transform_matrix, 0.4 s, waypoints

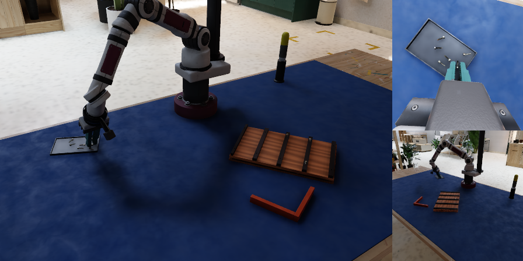R 50 -431 18, -47 -6 -88, -12 99 0, 10. Camera 1036 -634 653, -72 45 -53, 52 85 1
matrix: -0.874 -0.125 -0.470 0.050 -0.112 0.992 -0.055 -0.431 0.473 0.005 -0.881 0.018; gripper: 0.010

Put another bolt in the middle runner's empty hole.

matrix: -0.873 -0.134 -0.469 0.050 -0.120 0.991 -0.060 -0.431 0.473 0.004 -0.881 0.017; gripper: 0.000
